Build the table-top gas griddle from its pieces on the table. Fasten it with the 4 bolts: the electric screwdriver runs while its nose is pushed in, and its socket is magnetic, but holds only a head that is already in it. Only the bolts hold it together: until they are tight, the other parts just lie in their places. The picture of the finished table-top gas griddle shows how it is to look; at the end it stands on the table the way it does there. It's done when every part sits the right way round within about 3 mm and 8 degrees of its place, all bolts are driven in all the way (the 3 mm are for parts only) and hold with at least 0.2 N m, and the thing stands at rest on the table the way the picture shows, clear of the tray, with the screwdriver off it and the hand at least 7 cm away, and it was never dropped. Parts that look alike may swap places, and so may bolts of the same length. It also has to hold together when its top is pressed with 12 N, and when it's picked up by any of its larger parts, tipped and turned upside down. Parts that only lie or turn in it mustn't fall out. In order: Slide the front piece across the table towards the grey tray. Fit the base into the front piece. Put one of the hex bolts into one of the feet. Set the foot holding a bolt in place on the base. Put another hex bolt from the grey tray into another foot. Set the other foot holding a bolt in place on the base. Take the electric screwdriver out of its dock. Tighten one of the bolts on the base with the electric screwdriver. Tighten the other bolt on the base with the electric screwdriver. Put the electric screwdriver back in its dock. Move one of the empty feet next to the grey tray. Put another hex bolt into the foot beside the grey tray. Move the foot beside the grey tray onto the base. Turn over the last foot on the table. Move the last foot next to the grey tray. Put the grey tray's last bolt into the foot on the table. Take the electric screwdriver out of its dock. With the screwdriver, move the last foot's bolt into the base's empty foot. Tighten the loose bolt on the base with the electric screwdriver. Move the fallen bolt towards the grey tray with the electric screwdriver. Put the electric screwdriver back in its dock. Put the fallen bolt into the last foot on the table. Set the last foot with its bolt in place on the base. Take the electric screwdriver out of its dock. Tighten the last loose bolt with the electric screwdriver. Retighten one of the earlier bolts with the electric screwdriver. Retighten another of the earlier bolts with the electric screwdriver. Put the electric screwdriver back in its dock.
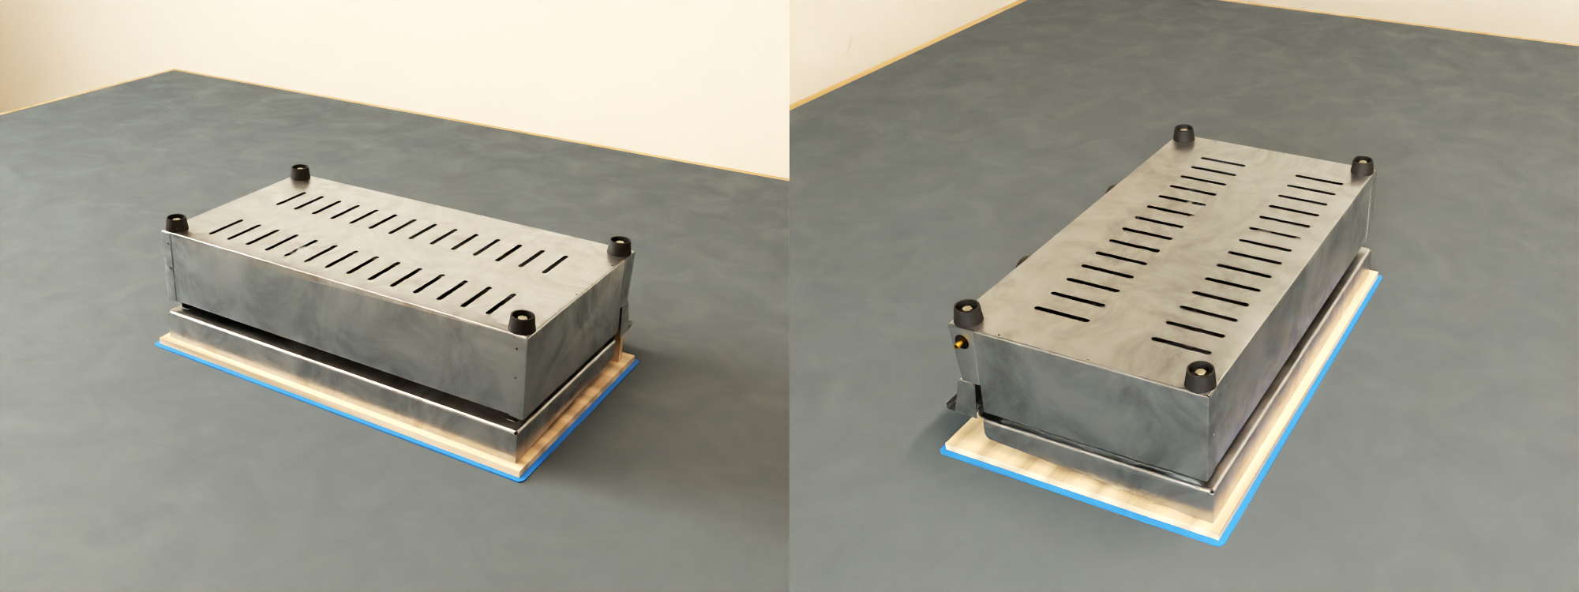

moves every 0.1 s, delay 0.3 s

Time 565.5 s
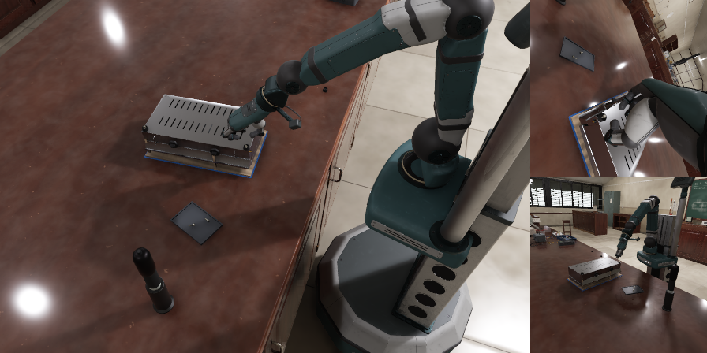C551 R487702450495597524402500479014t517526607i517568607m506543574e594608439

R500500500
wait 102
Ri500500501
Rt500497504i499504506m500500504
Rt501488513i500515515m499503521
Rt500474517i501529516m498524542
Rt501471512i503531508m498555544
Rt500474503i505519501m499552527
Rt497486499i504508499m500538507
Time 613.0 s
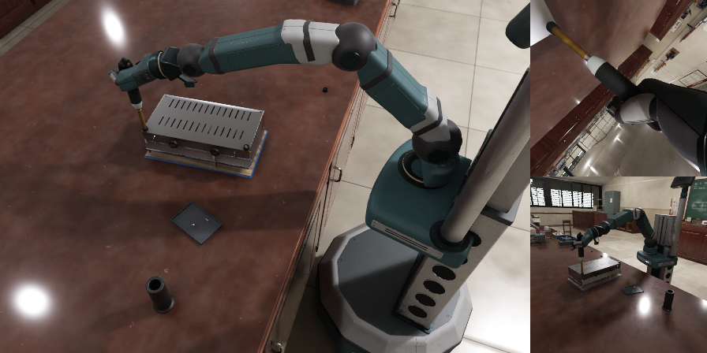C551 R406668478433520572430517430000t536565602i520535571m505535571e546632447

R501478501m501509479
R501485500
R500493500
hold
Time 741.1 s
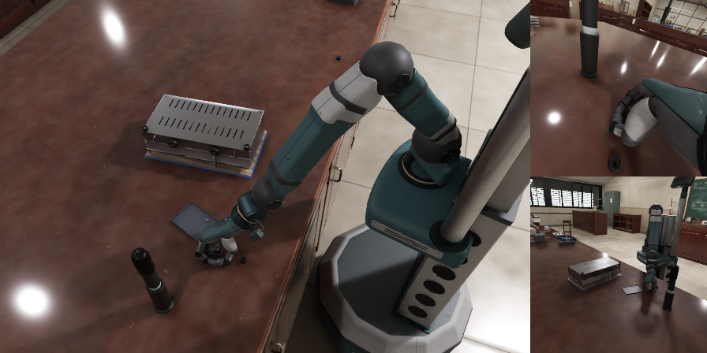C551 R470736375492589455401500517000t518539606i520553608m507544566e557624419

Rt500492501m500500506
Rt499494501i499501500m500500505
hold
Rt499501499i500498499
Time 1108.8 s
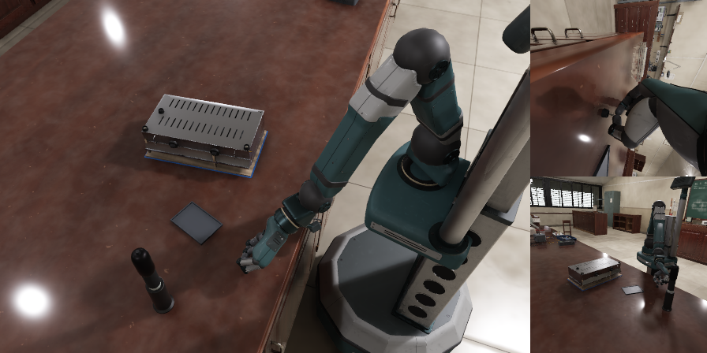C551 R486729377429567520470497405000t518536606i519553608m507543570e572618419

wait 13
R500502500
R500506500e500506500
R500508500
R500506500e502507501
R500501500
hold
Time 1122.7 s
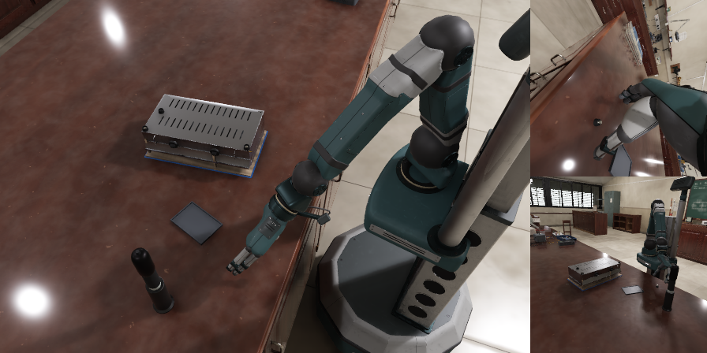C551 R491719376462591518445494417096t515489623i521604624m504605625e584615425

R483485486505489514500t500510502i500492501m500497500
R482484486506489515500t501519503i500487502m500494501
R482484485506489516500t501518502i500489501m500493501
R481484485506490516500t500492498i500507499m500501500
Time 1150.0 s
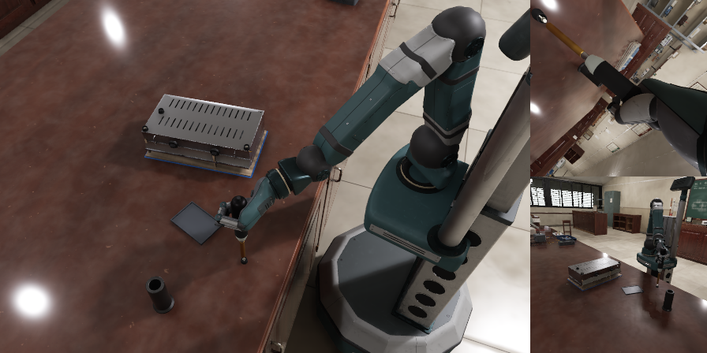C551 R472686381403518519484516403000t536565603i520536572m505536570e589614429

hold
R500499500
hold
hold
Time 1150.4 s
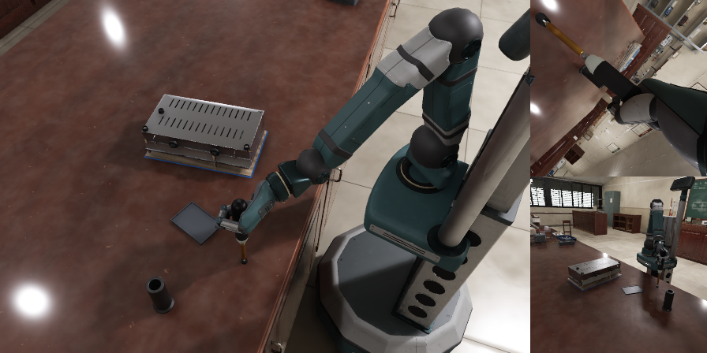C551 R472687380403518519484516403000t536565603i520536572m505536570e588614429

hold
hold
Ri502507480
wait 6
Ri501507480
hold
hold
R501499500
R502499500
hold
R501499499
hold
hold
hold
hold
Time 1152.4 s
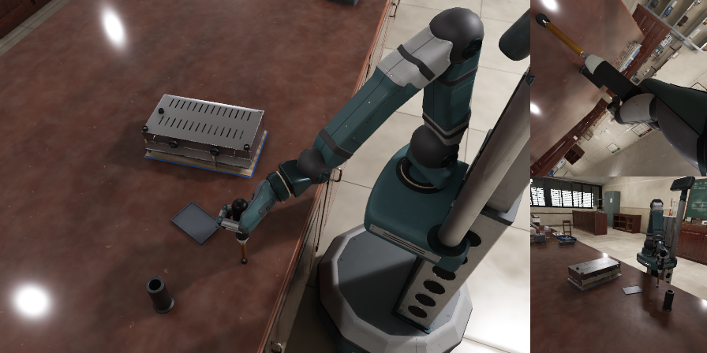C551 R473687380403518519484516403000t536565603i520536572m505536570e589614429

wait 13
R501501500
hold
R500502499
R499501499
R500502500
hold
R500502500
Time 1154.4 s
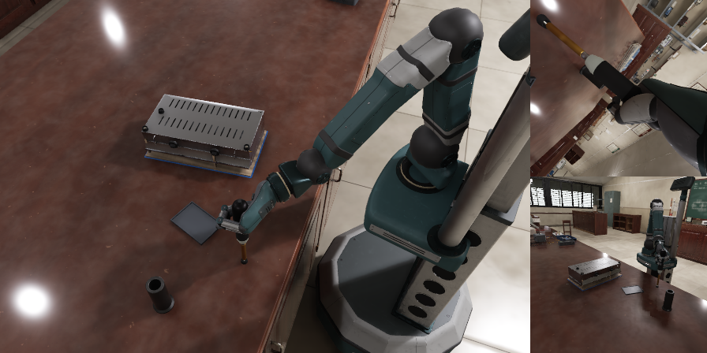C551 R472688380403518519484516403000t536565603i520536572m505536570e588614429

hold
hold
hold
R500501501500500500500
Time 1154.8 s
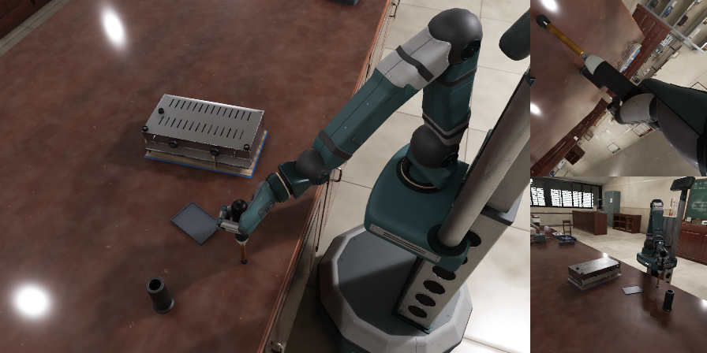C551 R472688380404519519484516403000t536565603i520536572m505536570e588614429

hold
hold
hold
hold
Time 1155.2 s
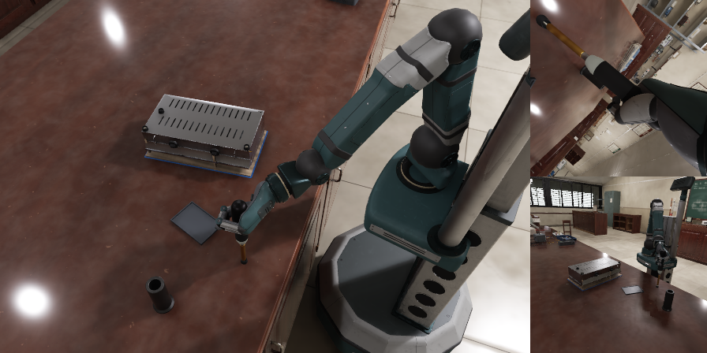C551 R472688380404519519484516403000t536565603i520536572m505536570e588614429

hold
hold
hold
Ri502507480
hold
hold
R501502500
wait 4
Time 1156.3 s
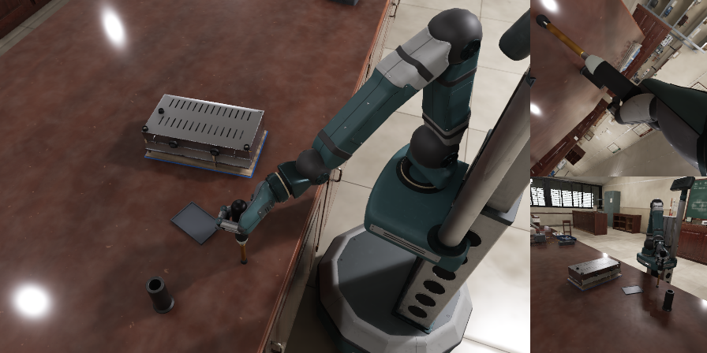C551 R472688380404519519484516403000t536565603i520536572m505536570e588614429

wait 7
Rt499510493
Ri501507480
hold
hold
Rt498510494
hold
hold
hold
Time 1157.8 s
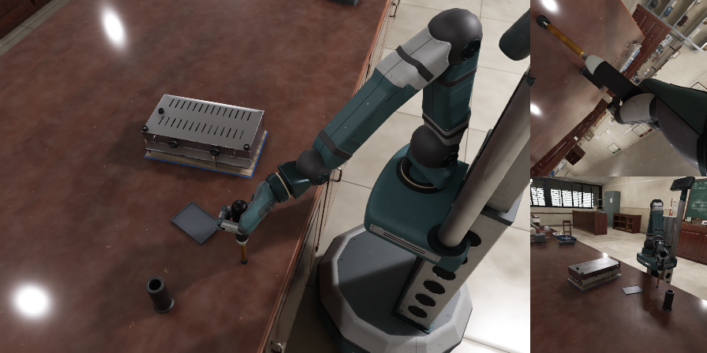C551 R472688380404519519484516403000t536564603i520536572m505536570e588614429

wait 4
Rt497510493
hold
hold
hold
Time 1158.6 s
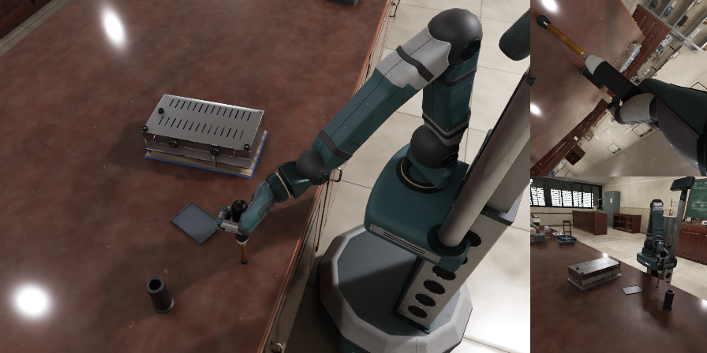C551 R472688380404519519484516403000t535564603i520536572m505536570e588614429

Rm501509482
hold
hold
Rt498510494
hold
Ri502507480
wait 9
R500502501
R500503501m500509482
hold
R500503500i502507481
R499503500
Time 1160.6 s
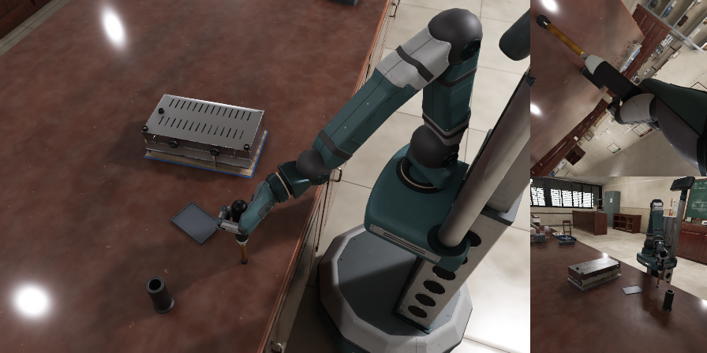C551 R472688380404519519484516403000t536564603i520536572m505536570e588614429

hold
R500503501
Rm501509482
R500503501
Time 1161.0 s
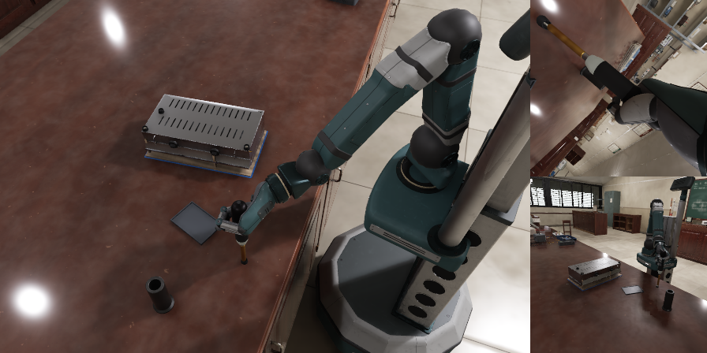C551 R472688380404519519484515403000t536564603i520536572m505536570e587614428

hold
R500504501
Rt499510493
R500503501
hold
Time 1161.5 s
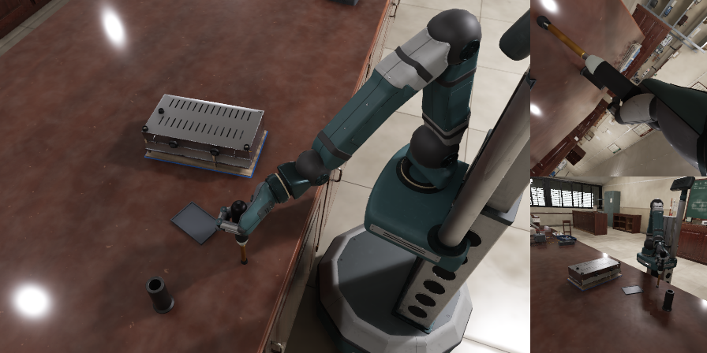C551 R472689380404519519484515403000t536564603i520536572m505536570e587614428

hold
R500504501t498510493
hold
R500503501
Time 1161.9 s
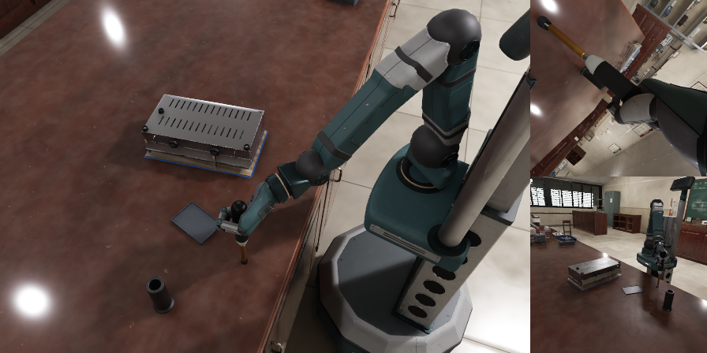C551 R472689380404519519484515403000t536565602i520536572m505536570e587614428

hold
hold
Ri501507481
Rt497510494
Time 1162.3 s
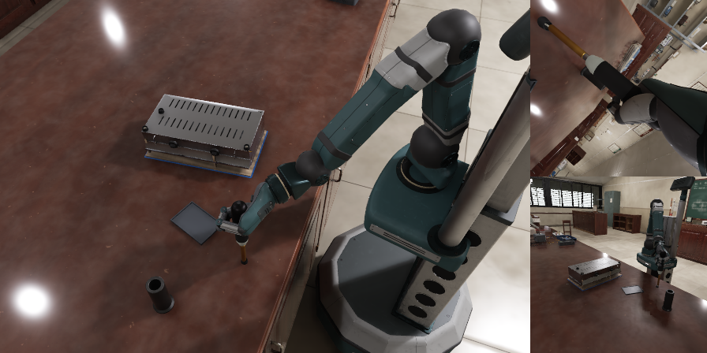C551 R472689380404519519484515403000t536565602i520536572m505536570e587614428

hold
hold
hold
hold
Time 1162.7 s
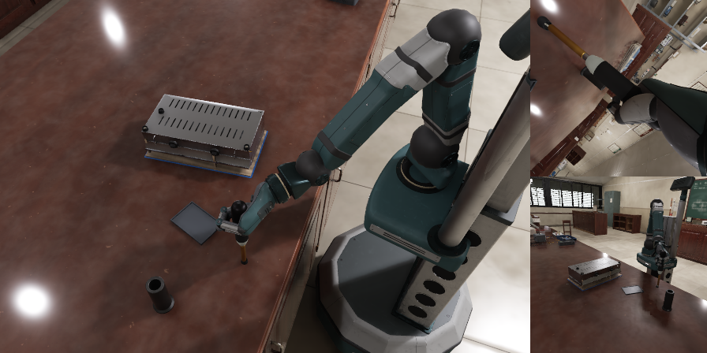C551 R472689380404519519484515403000t536565602i520536572m505536570e587614428

hold
hold
hold
hold
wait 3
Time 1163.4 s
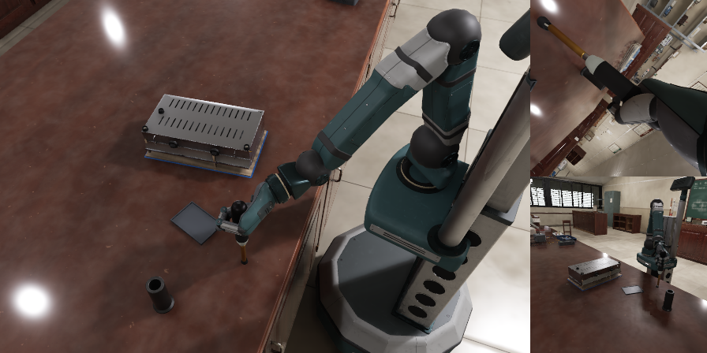C551 R472689380404519519484515402000t536565602i520536572m505536570e587614428

hold
hold
hold
hold
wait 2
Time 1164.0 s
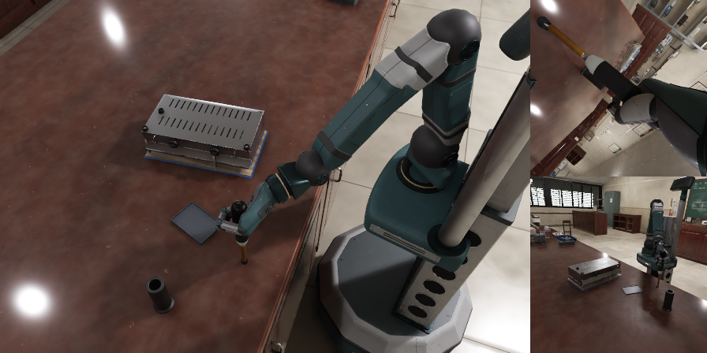C551 R472689380404519519484515402000t536565602i520536572m505536570e587614428

Ri502507481
hold
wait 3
Rt498510494m501509481
hold
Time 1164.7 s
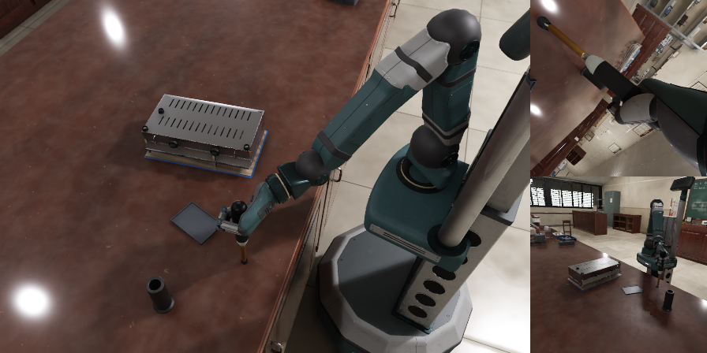C551 R472689380404519519484515403000t536565602i520536572m505536570e587614428

hold
hold
hold
Rt498510493
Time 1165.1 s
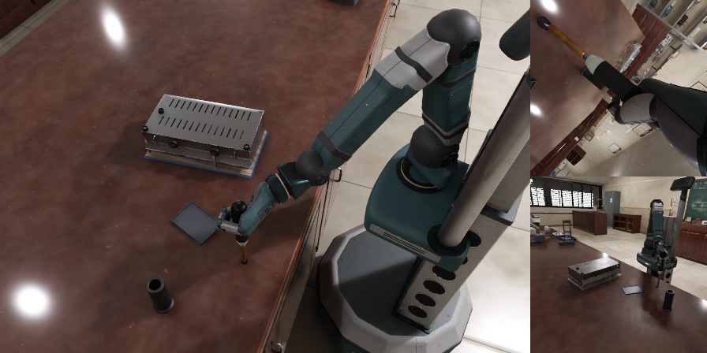C551 R472689380404519519484515402000t536564603i520536572m505536570e587614428

hold
hold
hold
hold
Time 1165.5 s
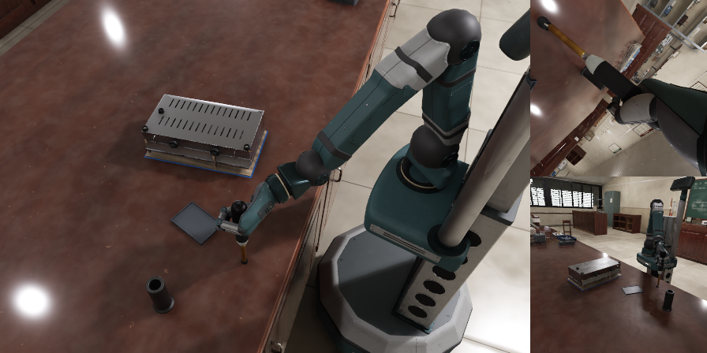C551 R472689380404519519484515403000t536565602i520536572m505536570e587614428

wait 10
Rm501509482
hold
hold
hold
hold
hold
hold
hold
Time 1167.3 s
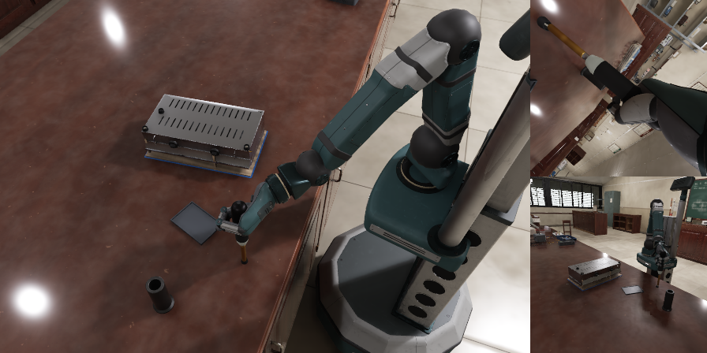C551 R472689380404519519484515403000t536565602i520536572m506536570e587614428

R501502500
R501501500
R501500501
R501499501
R502498500
R502498500
R501496500
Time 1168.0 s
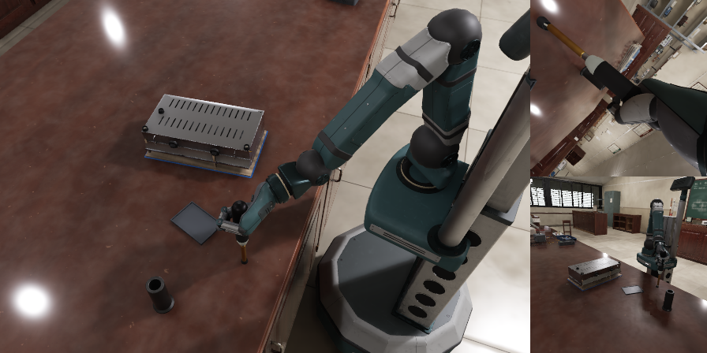C551 R473688380404519519484516403000t536565602i520536572m506536570e588614429

R500493500
R500491500
R501490500
R501490500
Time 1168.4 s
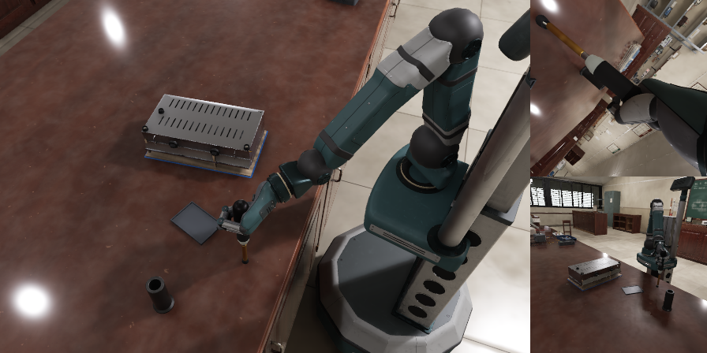C551 R473687380403518519484516403000t536565602i520536572m506536570e589614429

R501492500
hold
hold
hold
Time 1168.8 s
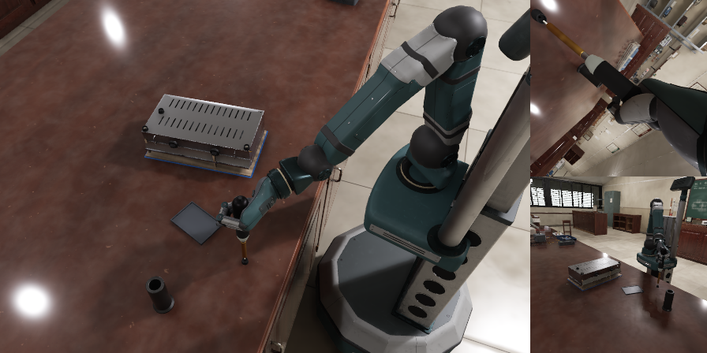C551 R473684380403518519484516403000t536565602i520536572m506536570e591613430

Ri501507481
hold
hold
hold
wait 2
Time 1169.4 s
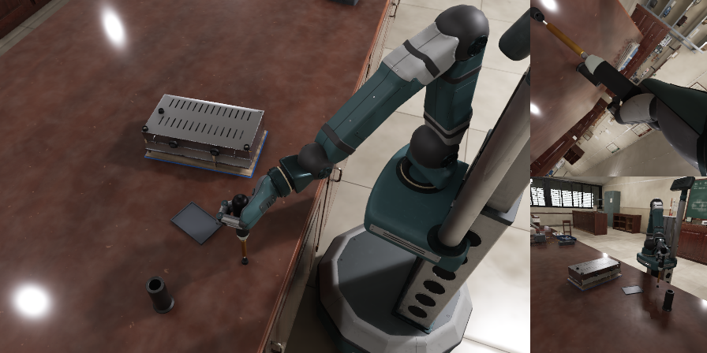C551 R473683380403518519484516403000t536565602i520536572m506536570e591613430

hold
hold
hold
Rm500509481
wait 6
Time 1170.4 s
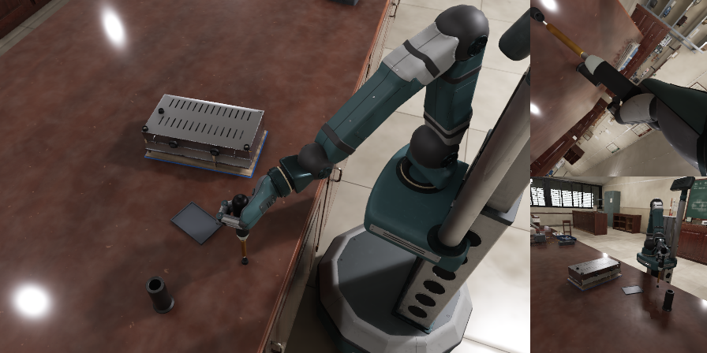C551 R473683380403518519484516403000t536565602i520536572m505536570e591613430

hold
hold
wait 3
Rm501509482
hold
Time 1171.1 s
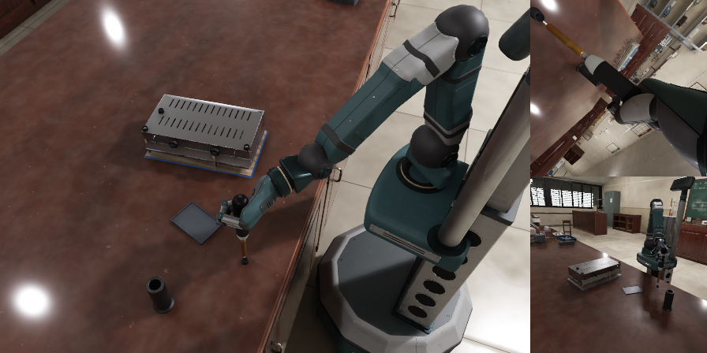C551 R473683380403518519484516403000t536565602i520536572m505536570e591613430

hold
Rt499510494
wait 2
Rt498510493
hold
